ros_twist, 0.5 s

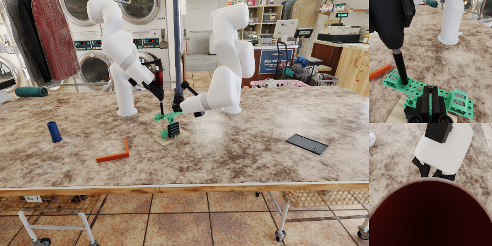R 395 -76 247, 2 66 -75, 100 -4 0, 29. L 385 11 159, -47 -80 -36, -87 50 4, 3. Camera 1271 55 525, -89 -2 -45, 0 100 -3

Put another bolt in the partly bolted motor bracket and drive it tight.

right_twist: {linear: {x: 0.001, y: -0.002, z: -0.003}, angular: {x: 0.00, y: 0.00, z: 0.00}}
right_gripper: {position: 0.000}
left_twist: {linear: {x: -0.008, y: -0.026, z: -0.023}, angular: {x: -0.05, y: -0.04, z: -0.03}}
left_gripper: {position: 0.000}
